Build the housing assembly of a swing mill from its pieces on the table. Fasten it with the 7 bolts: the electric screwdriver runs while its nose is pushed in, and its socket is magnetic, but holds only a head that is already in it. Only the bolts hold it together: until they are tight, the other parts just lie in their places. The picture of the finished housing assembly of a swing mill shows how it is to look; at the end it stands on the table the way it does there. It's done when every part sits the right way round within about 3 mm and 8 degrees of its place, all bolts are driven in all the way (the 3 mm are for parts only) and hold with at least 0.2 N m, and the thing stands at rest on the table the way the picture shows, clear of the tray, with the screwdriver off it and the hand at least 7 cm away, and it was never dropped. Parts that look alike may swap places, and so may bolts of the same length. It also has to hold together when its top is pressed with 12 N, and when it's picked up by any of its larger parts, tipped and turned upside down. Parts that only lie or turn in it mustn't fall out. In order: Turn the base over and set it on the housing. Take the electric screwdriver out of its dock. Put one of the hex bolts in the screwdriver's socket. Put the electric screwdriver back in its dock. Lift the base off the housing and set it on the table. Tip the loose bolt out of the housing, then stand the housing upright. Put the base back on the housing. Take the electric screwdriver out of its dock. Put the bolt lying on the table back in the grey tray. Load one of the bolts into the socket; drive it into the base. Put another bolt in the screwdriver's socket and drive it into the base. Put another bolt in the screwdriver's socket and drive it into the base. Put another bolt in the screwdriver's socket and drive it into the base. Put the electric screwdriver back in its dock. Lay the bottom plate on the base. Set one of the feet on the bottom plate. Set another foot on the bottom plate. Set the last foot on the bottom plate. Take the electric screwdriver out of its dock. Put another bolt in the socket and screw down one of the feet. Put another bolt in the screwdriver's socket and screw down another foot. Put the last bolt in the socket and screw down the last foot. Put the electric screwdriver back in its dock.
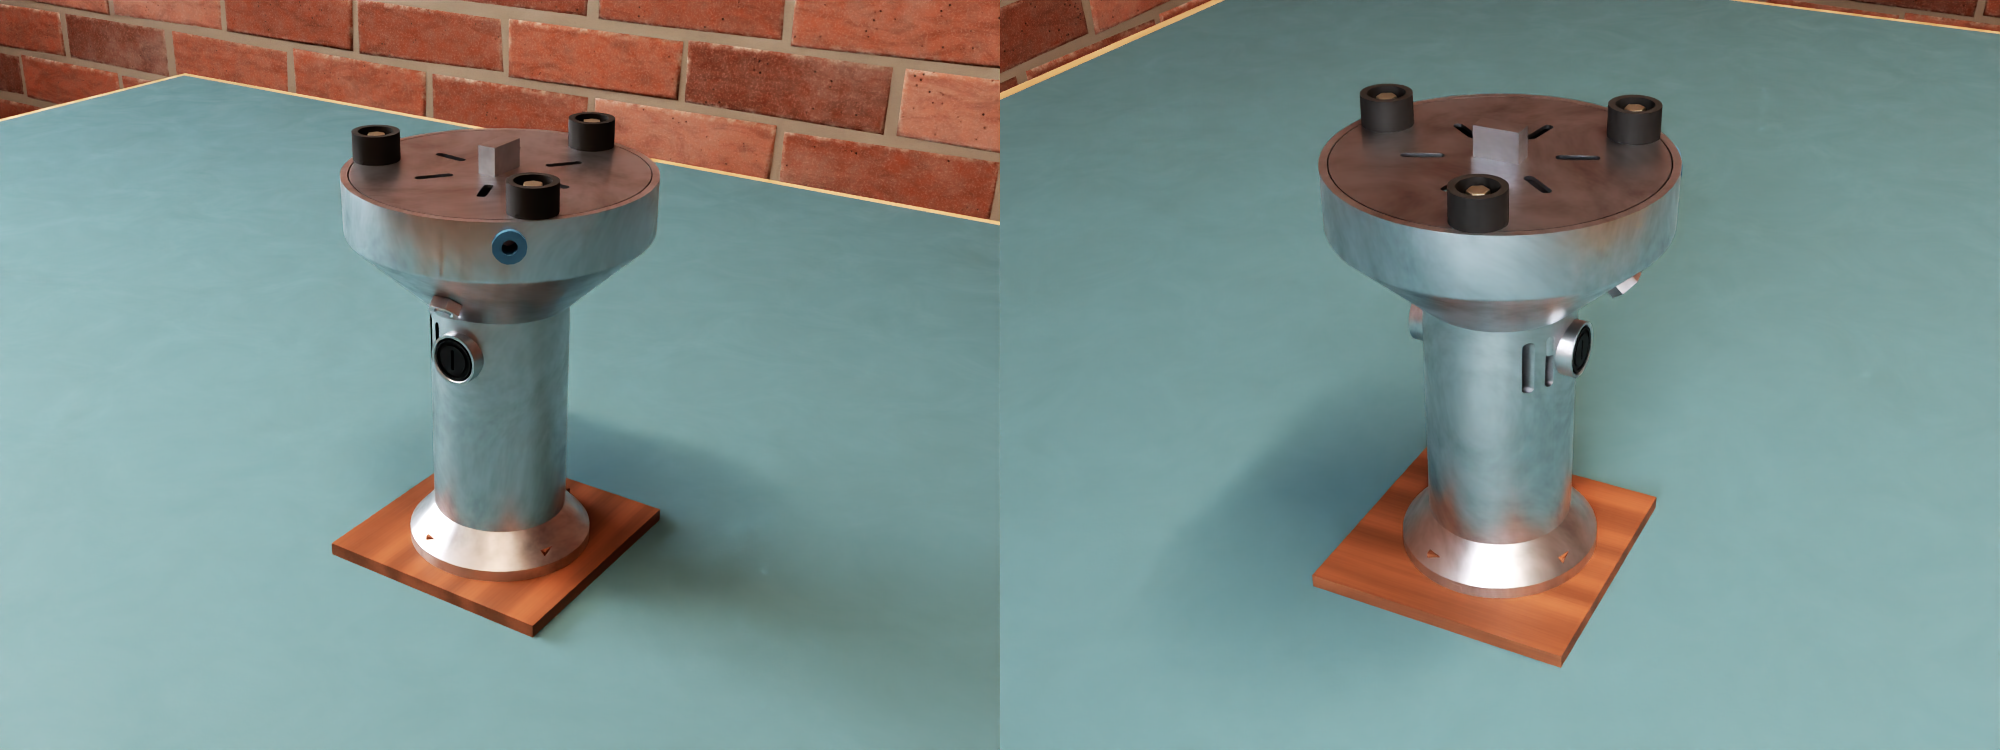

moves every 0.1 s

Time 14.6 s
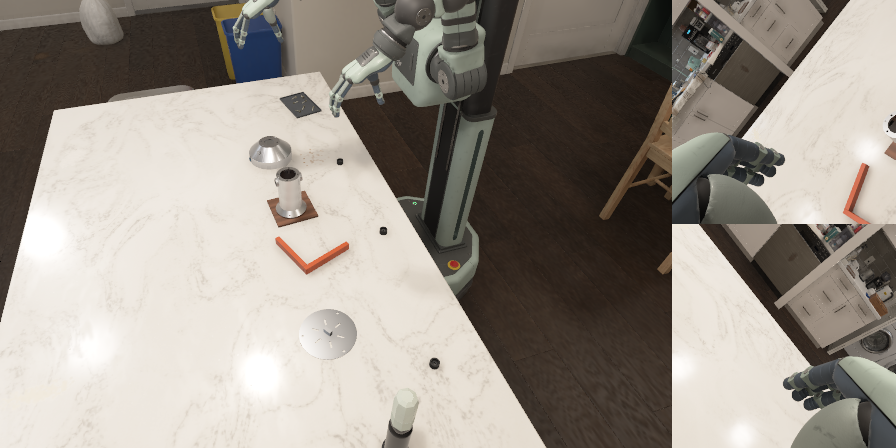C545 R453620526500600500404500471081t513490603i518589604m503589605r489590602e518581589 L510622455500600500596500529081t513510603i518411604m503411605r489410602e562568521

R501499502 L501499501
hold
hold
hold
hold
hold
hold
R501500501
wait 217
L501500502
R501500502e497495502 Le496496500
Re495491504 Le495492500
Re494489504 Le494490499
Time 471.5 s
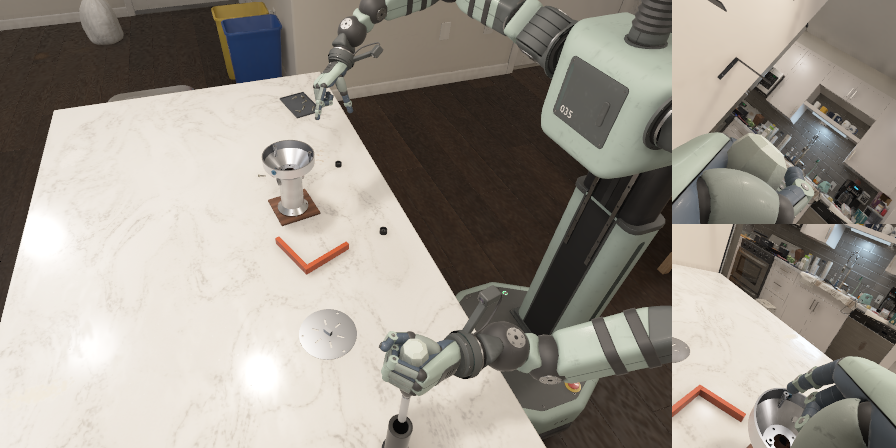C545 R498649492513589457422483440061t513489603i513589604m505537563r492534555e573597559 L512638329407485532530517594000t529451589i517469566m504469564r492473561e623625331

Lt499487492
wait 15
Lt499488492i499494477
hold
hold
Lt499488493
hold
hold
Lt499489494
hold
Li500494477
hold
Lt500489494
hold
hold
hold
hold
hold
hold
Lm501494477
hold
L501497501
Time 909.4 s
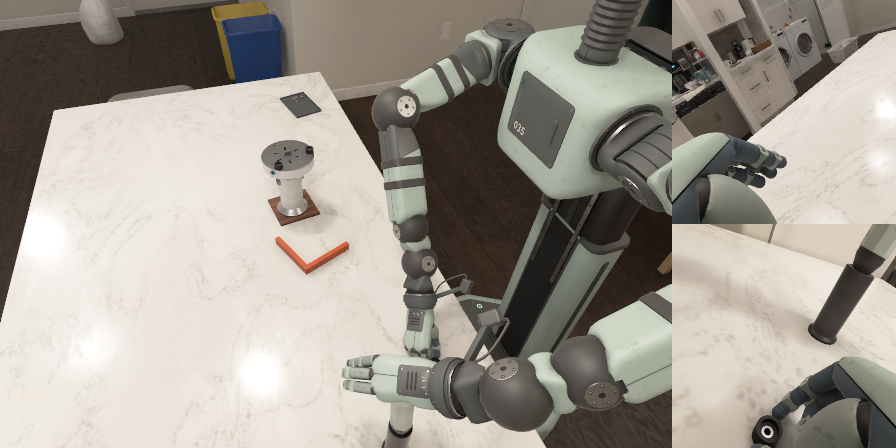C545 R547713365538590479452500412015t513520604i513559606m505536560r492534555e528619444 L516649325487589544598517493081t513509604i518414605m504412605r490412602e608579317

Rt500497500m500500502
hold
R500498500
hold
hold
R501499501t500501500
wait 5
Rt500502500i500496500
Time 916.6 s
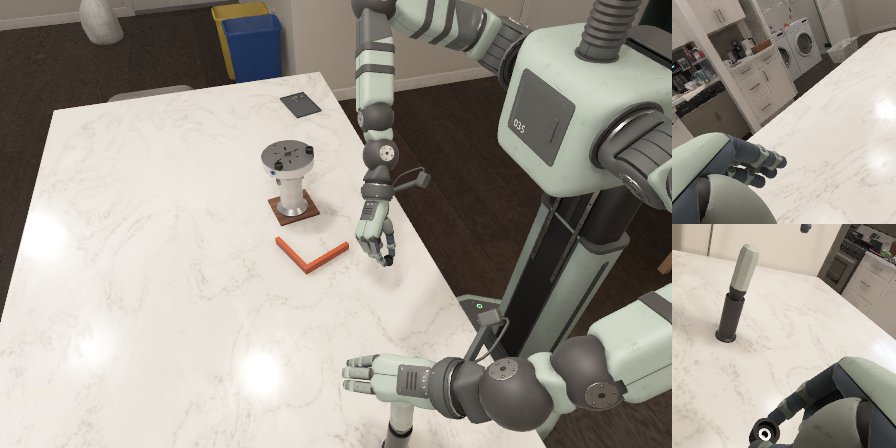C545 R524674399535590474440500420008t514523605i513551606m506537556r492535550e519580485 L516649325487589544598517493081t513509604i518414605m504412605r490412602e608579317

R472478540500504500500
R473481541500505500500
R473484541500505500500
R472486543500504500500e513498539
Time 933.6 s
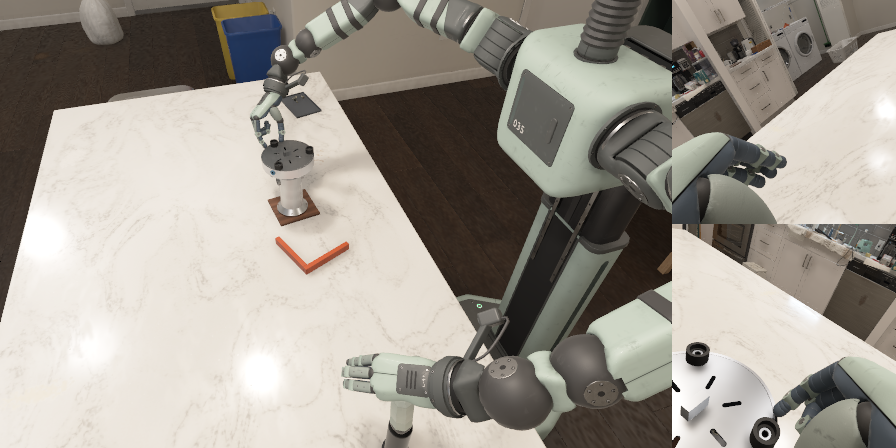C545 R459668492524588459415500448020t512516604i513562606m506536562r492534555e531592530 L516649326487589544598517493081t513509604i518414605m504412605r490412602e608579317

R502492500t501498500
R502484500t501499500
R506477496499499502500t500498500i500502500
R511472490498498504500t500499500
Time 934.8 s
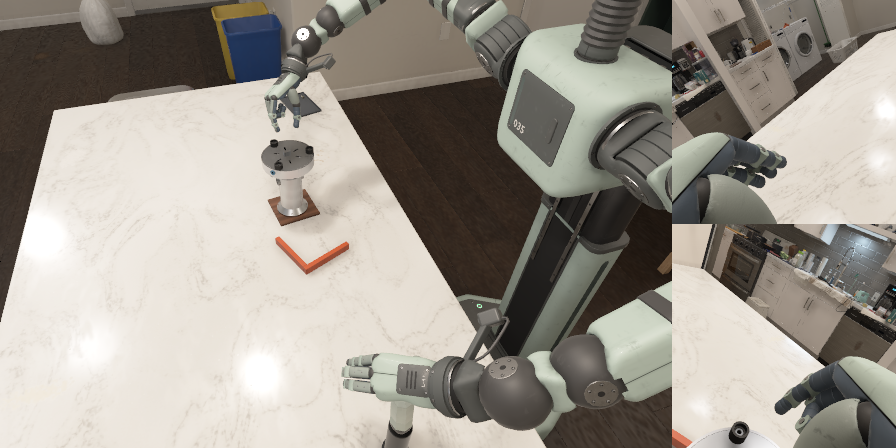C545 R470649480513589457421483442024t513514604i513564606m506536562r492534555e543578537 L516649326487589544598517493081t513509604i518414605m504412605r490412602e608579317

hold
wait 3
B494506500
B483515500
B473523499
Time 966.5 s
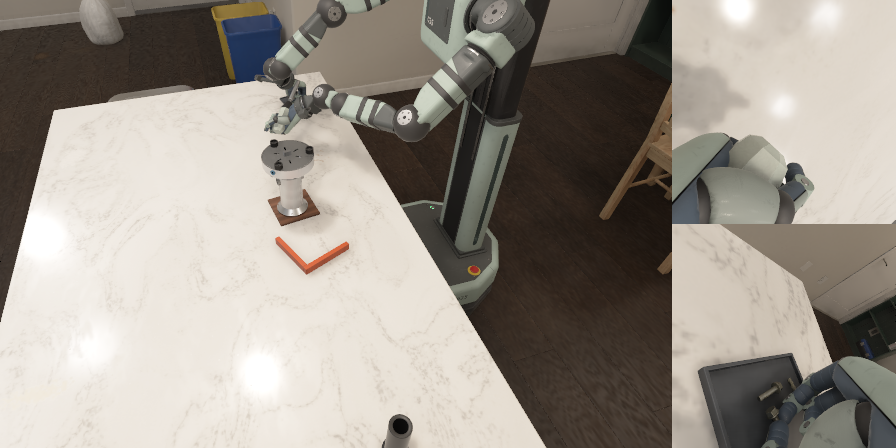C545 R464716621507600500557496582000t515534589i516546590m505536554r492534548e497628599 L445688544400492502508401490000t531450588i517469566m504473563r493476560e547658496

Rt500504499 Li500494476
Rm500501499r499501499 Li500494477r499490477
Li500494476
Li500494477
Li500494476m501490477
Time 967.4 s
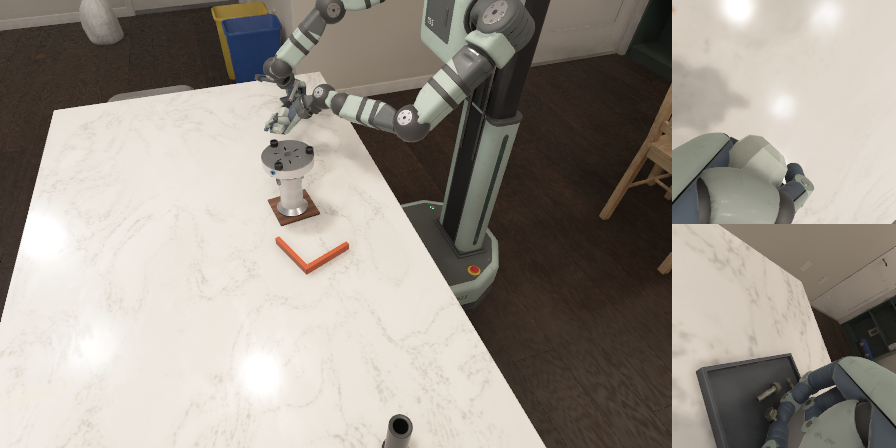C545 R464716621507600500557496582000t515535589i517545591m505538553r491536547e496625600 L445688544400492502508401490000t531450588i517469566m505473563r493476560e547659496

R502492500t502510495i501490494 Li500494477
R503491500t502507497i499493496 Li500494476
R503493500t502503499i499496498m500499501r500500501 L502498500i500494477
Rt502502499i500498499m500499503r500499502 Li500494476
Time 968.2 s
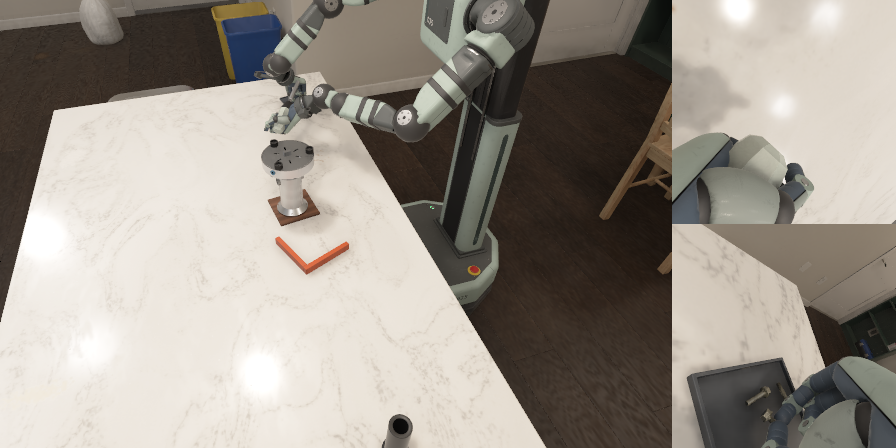C545 R464713621507600500557496582000t515534590i516545591m505537556r492535550e495622601 L445688545400492502508401490000t531450588i517469566m505473563r493476560e547659496

Ri501494496 Li500494477
Rt501507496i501493496m500500499 Li500494476m500490478
Rr500500499 Li500494477
Rt502508496i502492495 Li500494476
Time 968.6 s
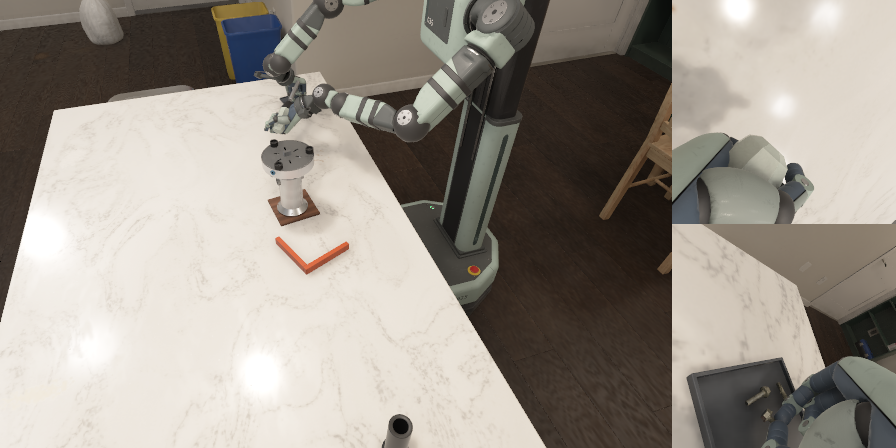C545 R464713621507600500557496582000t515535590i516545591m505537556r492535550e495622601 L445688545400492502508401490000t531450588i517469566m505473563r493476560e547659496

Rt502509495m500501499 Li500494477
Ri502491494m500501499r499501499 Li500494476
R502494500t501510494i502490494m500501498 Li500494477
R502487500r500501499 Li500494476
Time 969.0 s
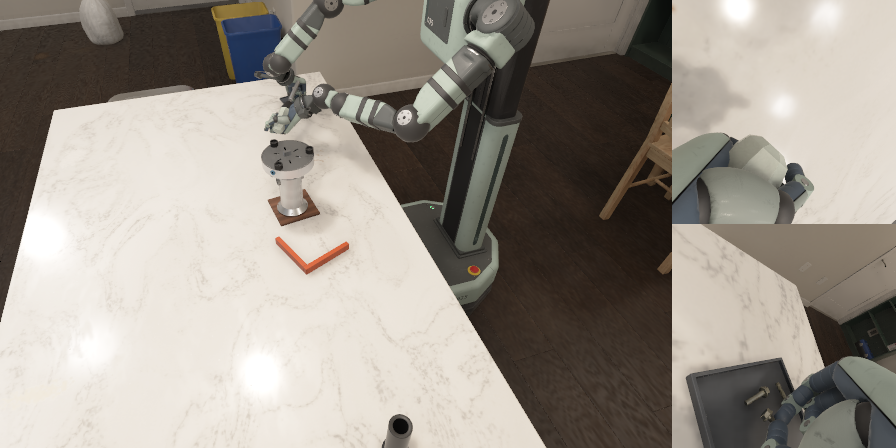C545 R464712621507600500557496582000t515535590i516545591m505538555r491536549e495621601 L445688545400492502508401490000t531450588i517469566m505473563r493476560e547659496

R503482498500495500500i502489493r500500499 Li500494477
R504482495500487500500t502511494m500500499 Li500494476
R505482493500479500500r500500499 Li500494477
R505482492500474500500 Li500494476
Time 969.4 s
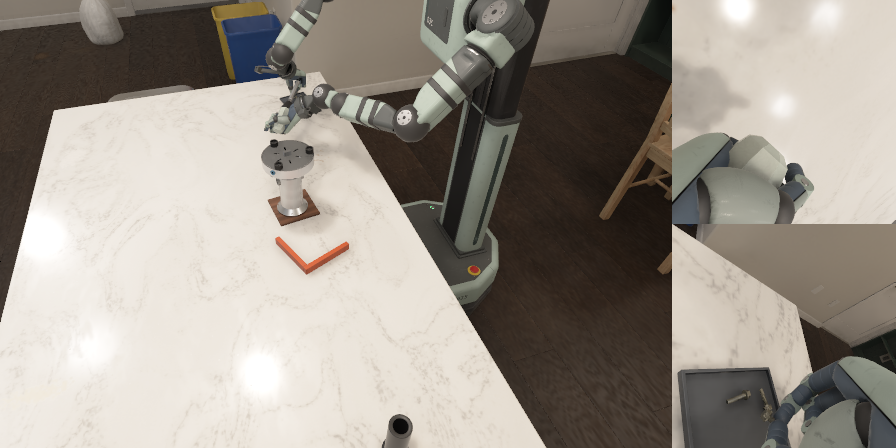C545 R464705619507600501541497591000t515535590i516545591m505538553r491536548e494609602 L445688545400492502508401490000t531450588i517469566m505473563r493476560e547659496

R505483491500473500500 Li500494477
R504484491500473500500 Li500494476
R504484491500472501500 L501499500501500499500i500494477
R505484491500472501500 Li500494476
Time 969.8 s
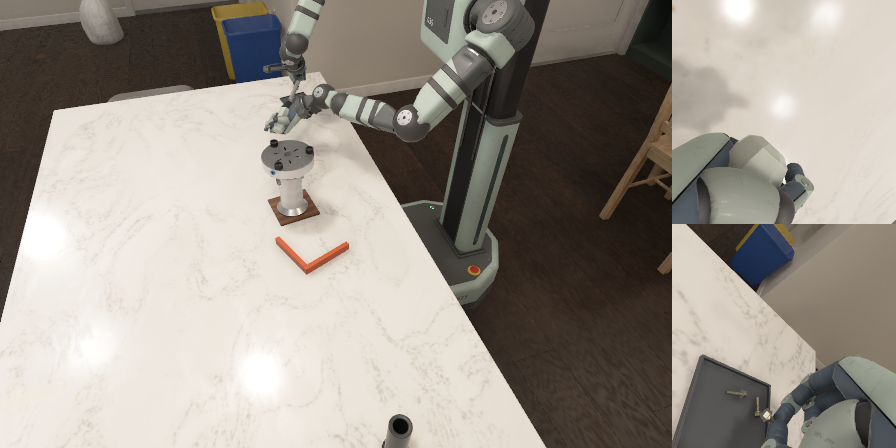C545 R466698616505600503499497600000t515535590i516545591m505538553r491536547e494595602 L445688545400492502508401490000t531450588i517469566m505473563r493476560e547659496

R505484491500473500500 Li500494477
R504484492500473500500 Li500494476
R504483492500472500500 Li500494477
R505484492500472500500 Li500494476
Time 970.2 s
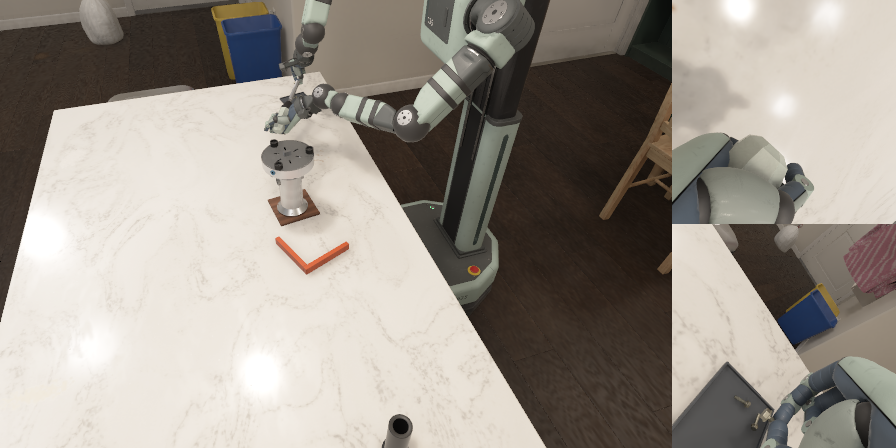C545 R467691612503600505457497590000t515535590i516545591m505538553r491536547e497584601 L445688545400492502507401490000t531450588i517469566m505473563r493476560e547659496

R506484491500473500500 Li500494477
R505483491500473500500 Li500494476
R505483491500473500500 Li500494477
R505483491500473500500 Li500494476
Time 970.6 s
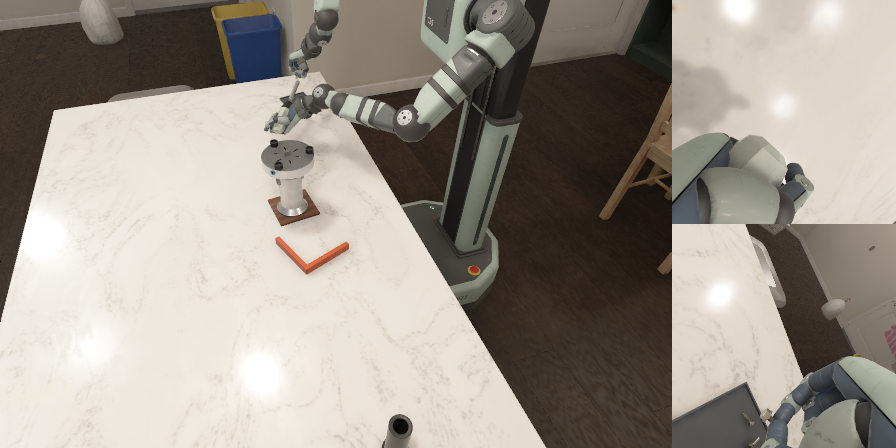C545 R469684608501600506424497565000t515535590i516545591m505538553r491536547e501574603 L445688545400492502507401490000t531450588i517469566m505473563r493476560e547659496

R505483492500473500500 Li500494477
R505484492500473501500 Lt498489494i500494476
R504485492500475501500 Li500494477
R504487493500478500500 Li500494476
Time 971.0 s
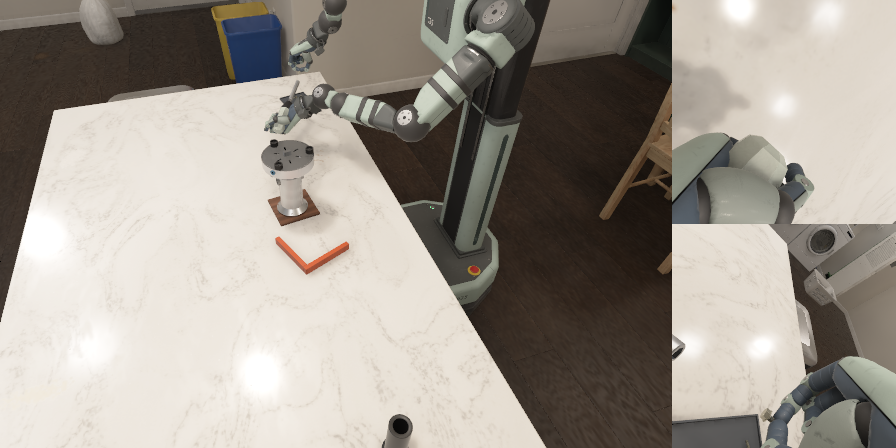C545 R470677604498600506404496529000t515535590i516545591m505538553r491536547e505565609 L445688545400492502507401490000t531450588i517469566m505473563r493476560e547659496

R504489495500481500500 Lt498489493i500494477
R503490495499484500500 Li500494476
R502491496500488500500 Li500494477
R502494497500491500500 Li500494476
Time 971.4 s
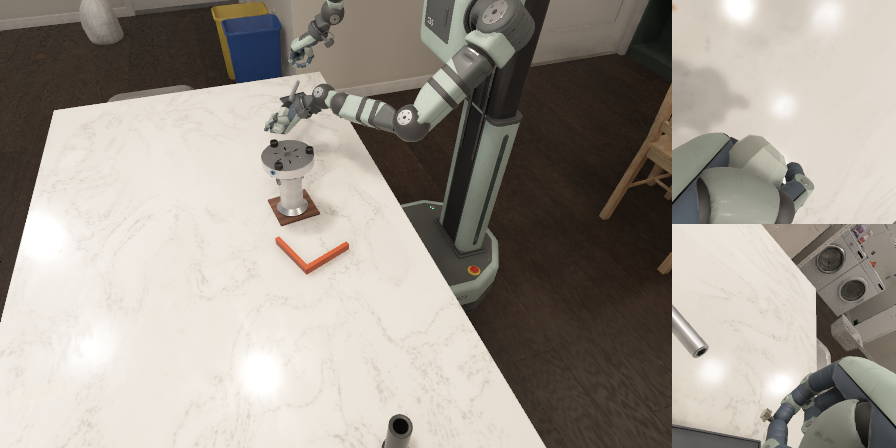C545 R471674602497600505400497506000t515535590i516545591m505538553r491536547e508561618 L445688545400492502507401490000t531450588i517469566m505473563r493476560e547659496

R502496498500494500500 Li500494477
Li500494476
Li500494477
Li500494476
Li500494477
Li500494476
Li500494477
Li500494476
Li500494477
Lt497489494i500494476
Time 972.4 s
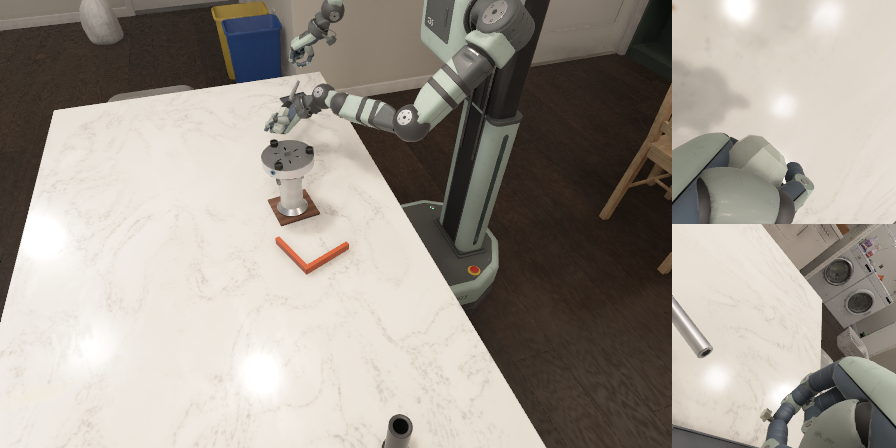C545 R471672602497600505400497499000t515535590i516545591m505538553r491536547e509560621 L445688545400492502507401490000t531449588i517469566m505473563r493476560e547659496

Li500494477
Li500494476r500490477
Li500494477
Li500494476
Li500494477
Li500494476
Li500494477
Li500494476
Li500494477
R502499498 Li500494476
R502500493500503500500 L501498499501499502500i500494477
R502502488500506500500 L501498499502499504500i500494476
R501504483500507500500 L501498499503498505500i500494477
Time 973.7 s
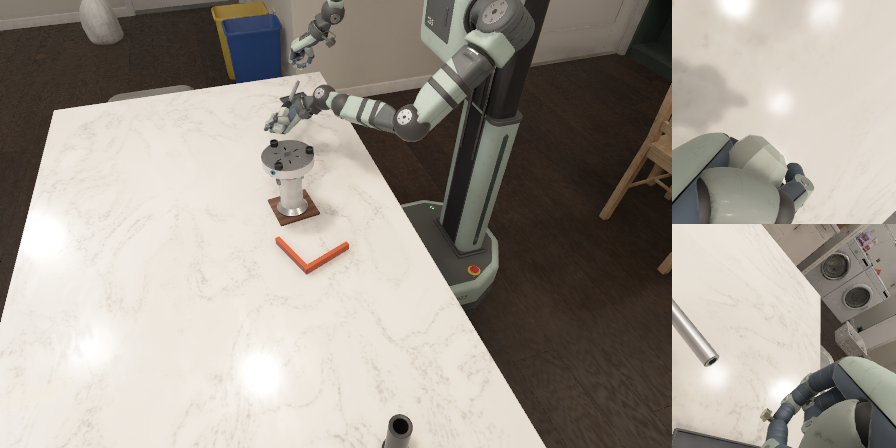C545 R471673600497600505400497504000t515535590i516545591m505538553r491536547e508561616 L445688545401489501511401489000t531450588i517469566m505473563r493476560e547659496

R501505480500509500500 L502498500504498506500i500494476
R500504481500509500500 L502497500504498506500i500494477
R500503482500507500500 L501498500503498505500i500494476
R500502487 L501498500502498503500i500494477
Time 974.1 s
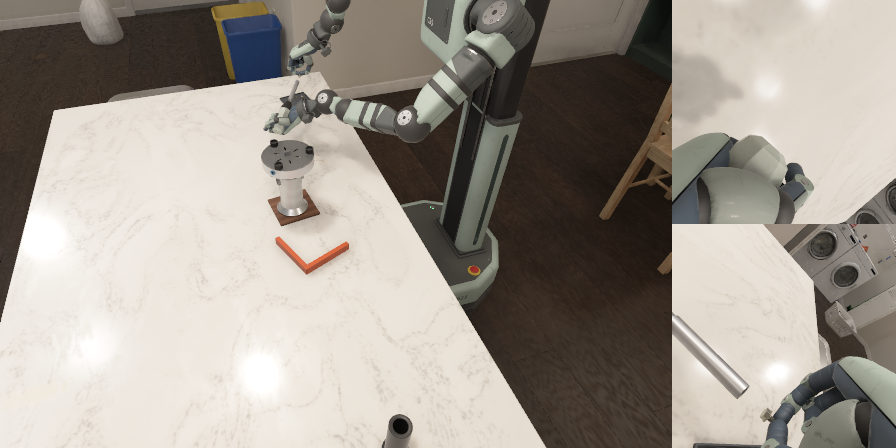C545 R471675591498600505401497516000t515535590i516545591m505538553r491536547e508564603 L445687544402480497520403484000t531450588i517469566m505473563r493476560e548660497

R500502491 L501498500502499502500i500494476
R500501495 Li500494477
Li500494476r499490478
Li500494477
Li500494476
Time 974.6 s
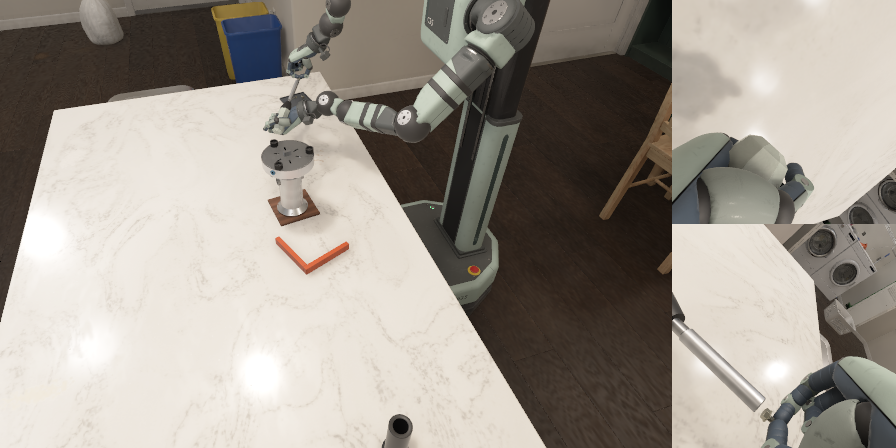C545 R470676589498600505401497517000t515535590i516545591m505538553r491536547e508565600 L445687544403478496523404483000t531450588i517469566m505473563r493476560e548660498

Li500494477
Li500494476
Li500494477
Li500494476
Li500494477
Li500494476
Ri502489492 Li500494477
Li500494476
Li500494477
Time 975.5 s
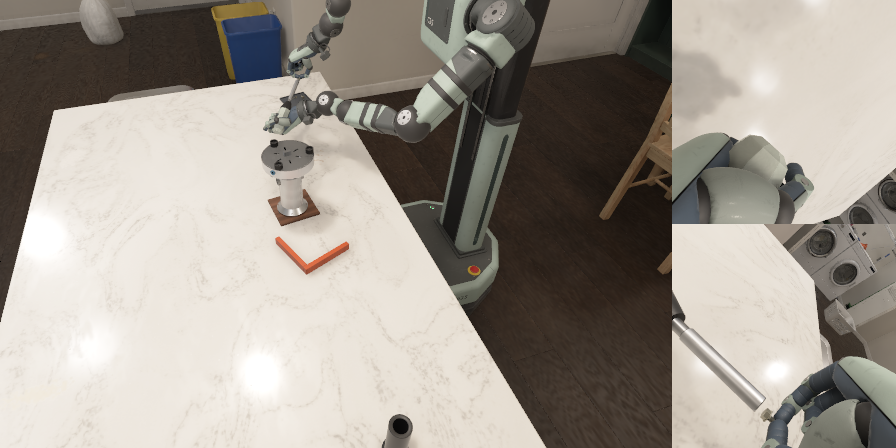C545 R470676589498600505401497517000t515535590i516545591m505538553r491536547e508565600 L445687544403478496523404483000t531450588i517469566m505473563r493476560e548660498

Li500494476
Li500494477
Li500494476
Rt502510494 Li500494477
Li500494476
Li500494477
Li500494476
Lt498489494i500494477
Li500494476
Li500494477
Li500494476
Li500494477
Li500494476
Li500494477
Li500494476
R501499498500500499500 Li500494477
R500499496 Lt497489493i500494476
R500499497500500499500 Li500494477
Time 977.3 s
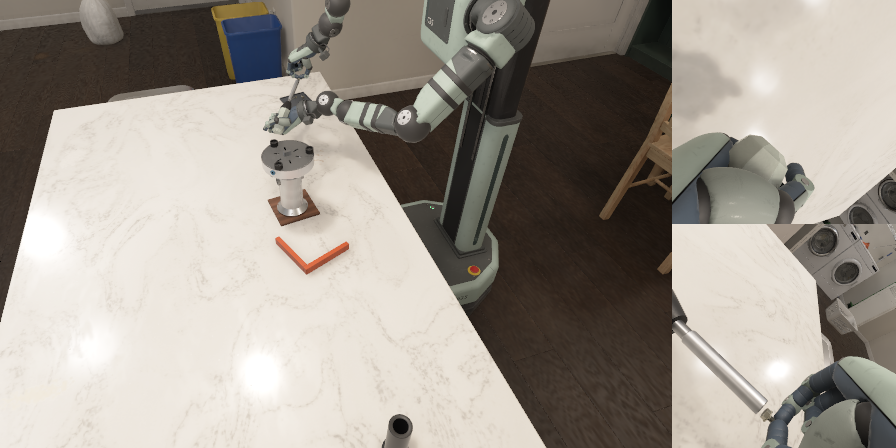C545 R470676588499600505401498516000t515535590i516545591m505538553r491536547e508565600 L445687544403478496523404483000t531450588i517469566m505473563r493476560e548660498

R500499498 Li500494476
R500499499 Li500494477
R501500500 Li500494476
R501501501e496504502 Li500494477
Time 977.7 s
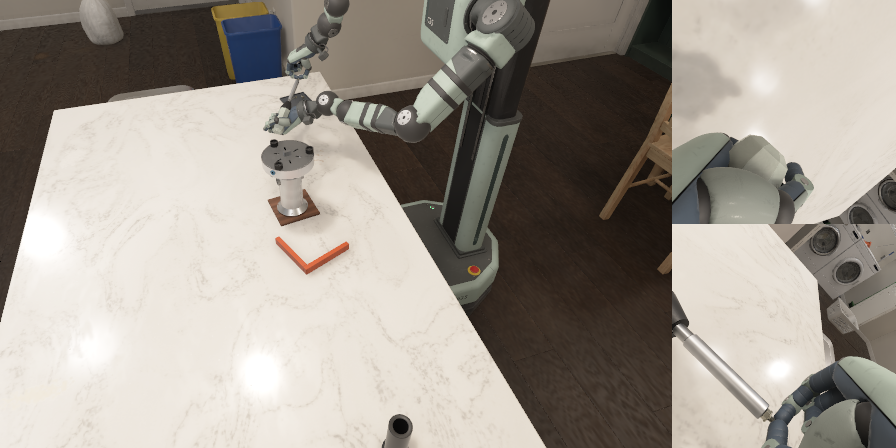C545 R470676587500600506401499516000t515535590i516545591m505538553r491536547e507565600 L445687544403478496523404483000t531449587i517469566m505473563r493476560e548660498

R500501501501501499500 Li500494476
R500500500501502497500 L502499501i500494477
R501499500503503497500 Li500494476
R501498500505503503500 L501498500501500500500i500494477
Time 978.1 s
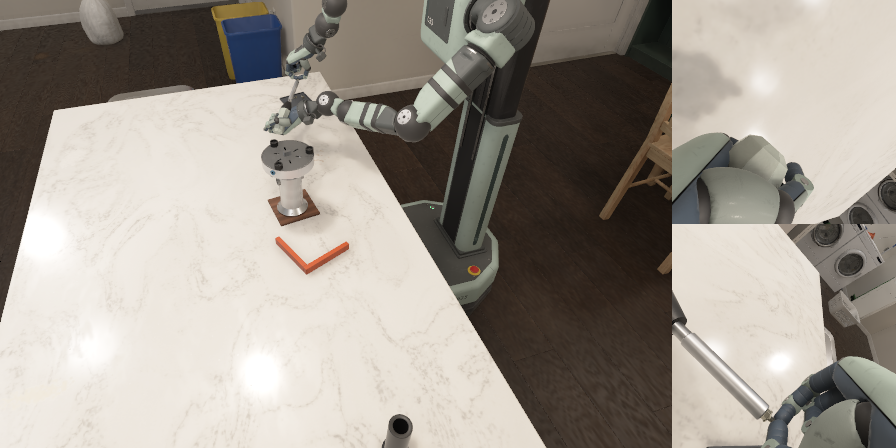C545 R470677588503600508402502519000t515535590i516545591m505538553r491536547e507565600 L445687544403478496523404484000t531449587i517469566m505473563r493476560e548660498

R502499499508503509500 L501498500i500494476
R503499498509502511500 Li500494477
R503499497508502509500 Li500494476m501490478
R503498498504505499500 Li500494477
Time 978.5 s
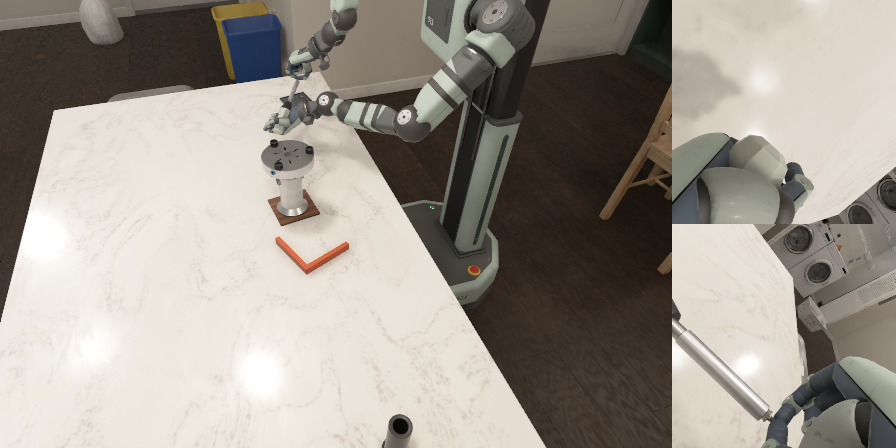C545 R470676588490598520404486522000t515535590i516545591m505538553r491536547e510570586 L445687544403477496523404483000t531449587i517469566m505473563r493476560e548660498

R502498499500507488500 Li500494476
R500499501497507484500 Li500494477
R499500501496505487500 Li500494476
R500500499499501498500 Li500494477
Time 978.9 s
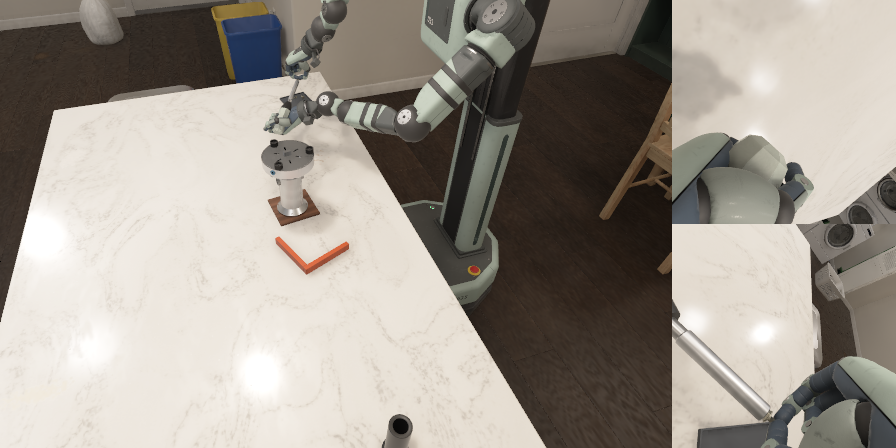C545 R470676587511598517405505532000t515535590i516545591m505538553r491536547e508567593 L445687544403477496523404483000t531449587i517469566m505473563r493476560e548660498

R502499498503497507500 Li500494476m500490478
R503499497502497507500 Li500494477
Li500494476
Li500494477
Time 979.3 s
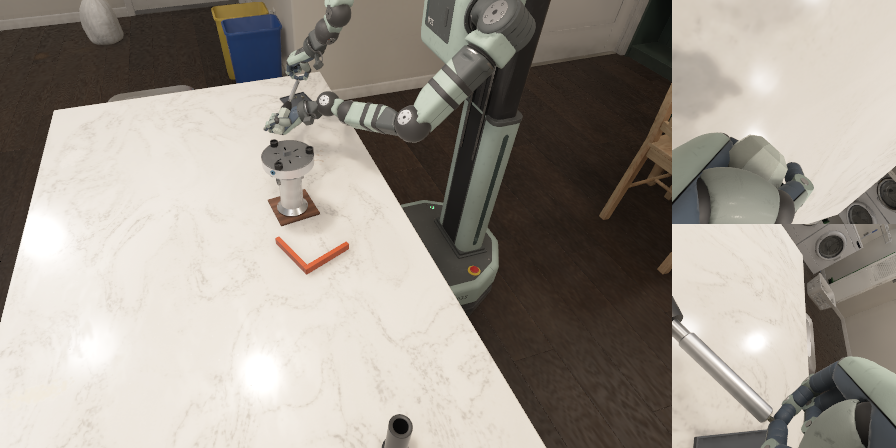C545 R470676587503598520404497529000t515535590i516545591m505538553r491536547e509568590 L445687544403477496523404483000t531449587i517469566m505473563r493476559e548660498

Li500494476
Li500494477
Li500494476
Li500494477
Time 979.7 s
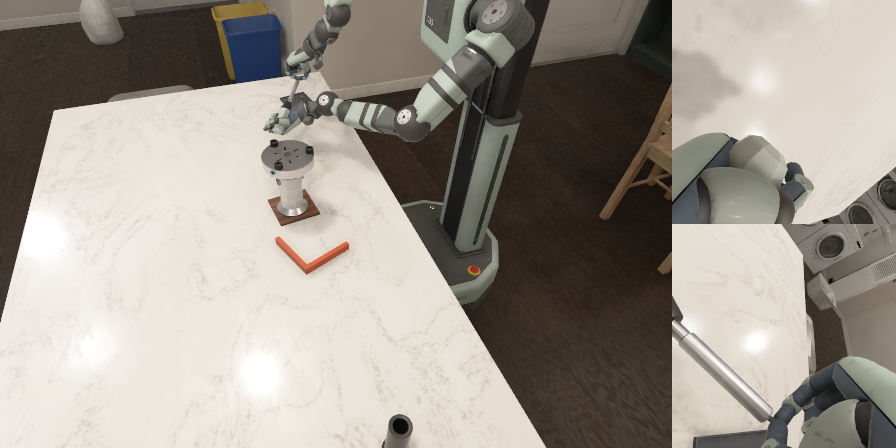C545 R470676587503598520404497529000t515535590i516545591m505538553r491536547e509568590 L445687544403477496523404483000t531449587i517469566m505473563r493476559e548660498

Li500494476
Li500494477
Li500494476
Li500494477
Li500494476
Li500494477
Li500494476
Li500494477
Li500494476
Li500494477
Lt498489494i500494476
Li500494477
Li500494476
Li500494477
R502498502499499500500 Li500494476
